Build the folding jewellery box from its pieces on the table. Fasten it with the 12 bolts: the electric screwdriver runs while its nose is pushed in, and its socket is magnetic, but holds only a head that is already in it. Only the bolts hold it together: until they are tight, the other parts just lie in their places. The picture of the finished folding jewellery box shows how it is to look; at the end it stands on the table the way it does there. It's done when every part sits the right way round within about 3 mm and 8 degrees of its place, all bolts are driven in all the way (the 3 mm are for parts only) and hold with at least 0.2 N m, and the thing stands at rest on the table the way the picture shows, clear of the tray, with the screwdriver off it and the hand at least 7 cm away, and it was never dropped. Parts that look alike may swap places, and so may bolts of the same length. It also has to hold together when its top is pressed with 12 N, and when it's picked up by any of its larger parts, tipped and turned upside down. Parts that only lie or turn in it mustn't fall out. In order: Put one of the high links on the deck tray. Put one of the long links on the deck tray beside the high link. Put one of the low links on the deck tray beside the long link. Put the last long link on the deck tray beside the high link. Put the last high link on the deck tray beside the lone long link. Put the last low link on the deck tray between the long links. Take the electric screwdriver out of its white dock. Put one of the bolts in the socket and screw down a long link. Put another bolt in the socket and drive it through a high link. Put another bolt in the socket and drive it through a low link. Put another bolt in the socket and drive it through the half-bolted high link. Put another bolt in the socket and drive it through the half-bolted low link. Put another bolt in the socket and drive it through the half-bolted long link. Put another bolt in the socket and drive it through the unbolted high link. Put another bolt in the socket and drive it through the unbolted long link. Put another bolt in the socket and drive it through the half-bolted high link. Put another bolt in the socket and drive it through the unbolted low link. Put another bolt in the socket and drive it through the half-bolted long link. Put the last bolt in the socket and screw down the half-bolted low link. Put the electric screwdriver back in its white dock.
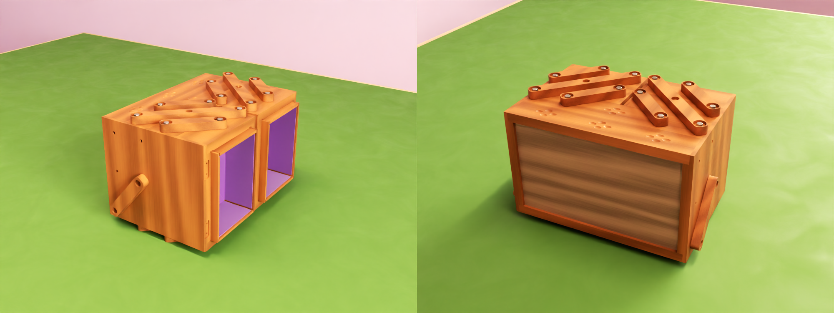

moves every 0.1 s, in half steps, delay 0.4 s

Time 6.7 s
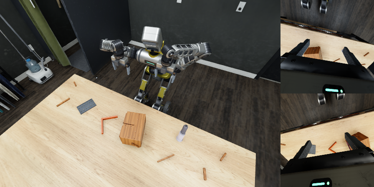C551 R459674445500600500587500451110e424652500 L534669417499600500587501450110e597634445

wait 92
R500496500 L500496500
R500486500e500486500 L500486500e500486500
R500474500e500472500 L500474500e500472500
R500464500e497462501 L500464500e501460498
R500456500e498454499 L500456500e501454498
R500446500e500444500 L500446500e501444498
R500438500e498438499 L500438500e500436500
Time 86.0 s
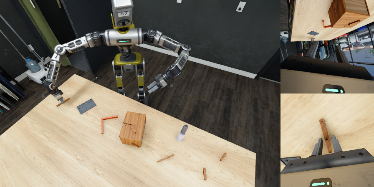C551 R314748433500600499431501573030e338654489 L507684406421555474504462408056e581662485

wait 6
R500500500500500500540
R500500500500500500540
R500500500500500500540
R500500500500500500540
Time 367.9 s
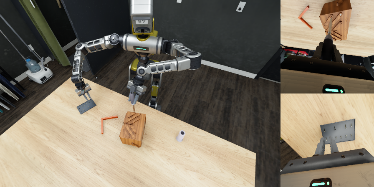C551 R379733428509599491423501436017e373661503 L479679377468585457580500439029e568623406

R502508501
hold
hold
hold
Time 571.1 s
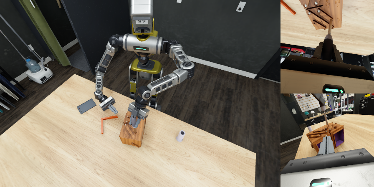C551 R449710378570509429429501430002e403705488 L481686341467583455581500441029e561637402

hold
hold
L499516497
hold
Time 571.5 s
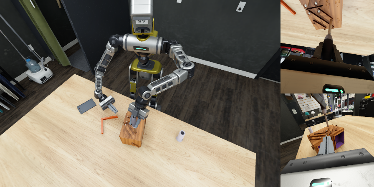C551 R449708378570508429429500429002e402704488 L481687341467583455581500441029e561637402

hold
hold
hold
hold
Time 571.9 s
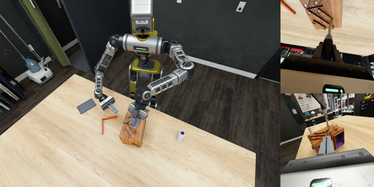C551 R449708378570508429429500429002e402704488 L481687341468583455582500442029e561637402

L501518498
hold
L499518497
L499516497
L499508497500496500500
L499500497500494500500
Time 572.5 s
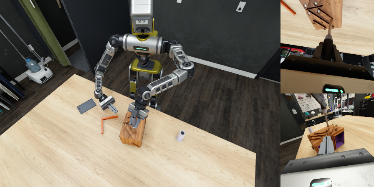C551 R449708378570508429429500429002e402704488 L481687341467583455581500441029e561637402

L499496497
L501494498498498499500
L500484500
L499470502
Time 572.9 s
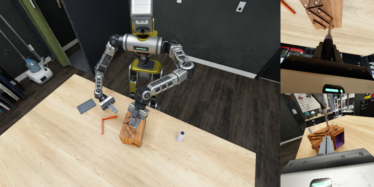C551 R449708378570508429429500429002e402704488 L481686341468583455582500443029e561637402

L491450511e495470504
R500500500 L479440523
L464438541
L449442558
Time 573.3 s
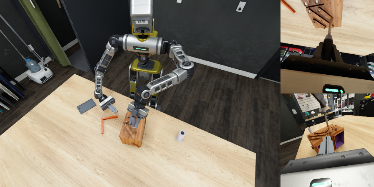C551 R449708377570508429429500429002e402704488 L481684340469583454583500444029e560636402

L440452564
L435464568502502501500
L434474570
L433478569
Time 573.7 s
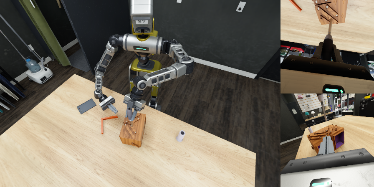C551 R449708377570508429429500429002e402704488 L476672347469583454583500444029e558629403

L434492567
L437508562
L452526548500502500500
L470536534
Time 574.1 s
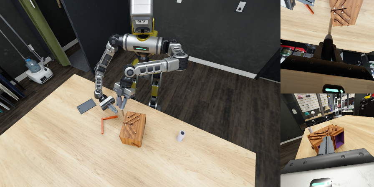C551 R449708378570508429429500429002e402704488 L461664362469584455582500443029e549623405

L486532520
L495522509
L499512502
hold
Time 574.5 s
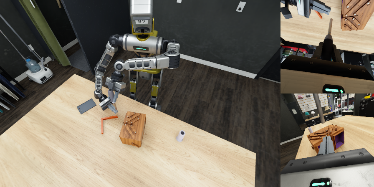C551 R449708378570508429429500429002e402704488 L449667374469584455582500443029e538621407

hold
hold
hold
hold
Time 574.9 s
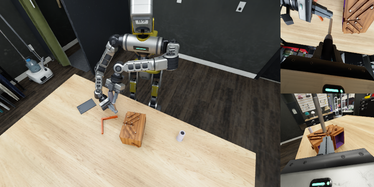C551 R449708378570508429429500429002e402704488 L448672375469584455582500443029e537623407

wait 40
R500498500
R501492498
R504486498
R501484498
R500486500
R500488500
R500488500
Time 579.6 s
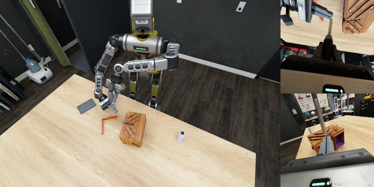C551 R450707377570508429429500429002e402704488 L448672375469584455582500443029e537623407

R501486498
R501484498
R500484500
R500486500
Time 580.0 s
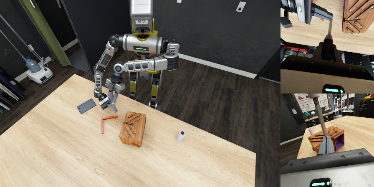C551 R450705377570509429429500429002e401703487 L448671375468583455582500443029e537623407

hold
hold
R500500500
R500504500
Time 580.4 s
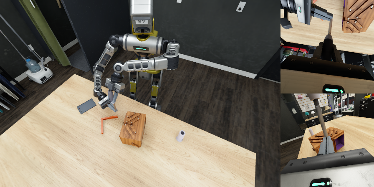C551 R450703377570509429429500430002e400701487 L448671375468583454582500443029e537623407

R500506500
R500508500
hold
hold
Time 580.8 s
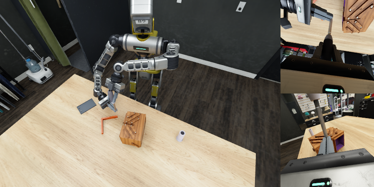C551 R450703377570509429429500429002e400701487 L448671375468583454582500443029e537623407

hold
hold
hold
R500500500
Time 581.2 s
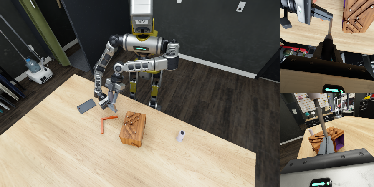C551 R450704377570508429429500429002e401702487 L448672375468583454582500443029e537623407

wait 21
R500500500500500500514
R500500500500500500511
hold
hold
hold
R500502500
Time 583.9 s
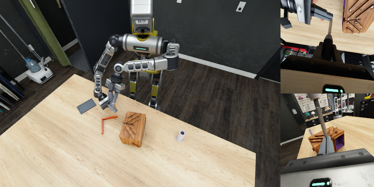C551 R450704377570508429429500429009e401702487 L448672375469583455582500443029e537623407

R497504505 L500492500
R489506514 L500478500
R476508525502500501500 L504468489
R454512538506500506500 L516464465
R435518545515500514504 L529472440
R421524546529500522500 L537490419
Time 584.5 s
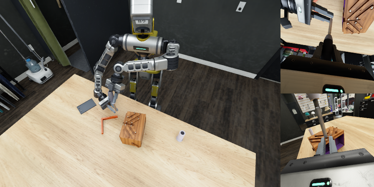C551 R449705377570508429429500429013e401702488 L448671375469584455582500443029e537623407

R413526543536500529500 L542512411
R408526540537500532500 L543530414
R406526539537500532500 L537542427
R406526539539502533500 L527548444
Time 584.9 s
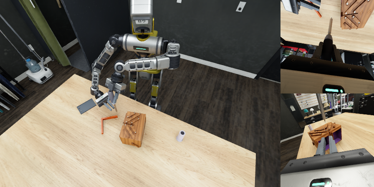C551 R440707385570516430429500430017e394699495 L451665368469584455582500443029e539622407

R406528539539502533500 L517544461
R406528539539502533500 L507534481
R405528538539502533500 L502520497
R405530538536502533500
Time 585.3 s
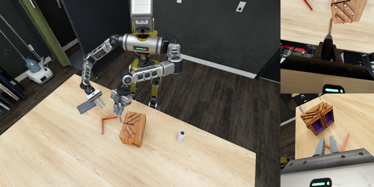C551 R420713394562550439428503430017e381682499 L460671350468584455582500443029e543628404

R405530538536502533500 L500500500
R405530538538502534500 L500498500
R406532536538502534500
R407536535538504534500
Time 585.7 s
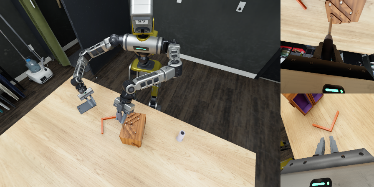C551 R399719402545578457426505433017e377673498 L462679345468583455582500443029e543633403

R408540533535504535500
R411546531533502534500
R424552525527502528500
R449554516517500518500
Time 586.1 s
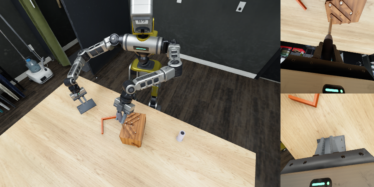C551 R378726410521596481424504435017e377670492 L462679345468584455582500443029e543633403

R472550511510498511500
R490538505
R499524502
R501512498
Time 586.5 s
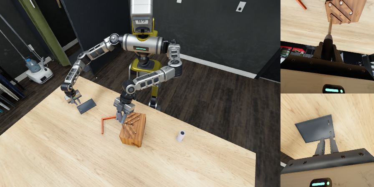C551 R358736417497600505421501438017e379671483 L462679345468584455582500443029e543633403

hold
hold
hold
hold
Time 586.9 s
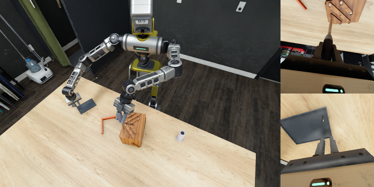C551 R354744419493599509422500438017e381674480 L462679345468584455582500443029e543633403

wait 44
R500500500500500500492
R500500500502500501500 L502502501
R499500502504500505500 L501506503
R498502503509502508500 L499512502
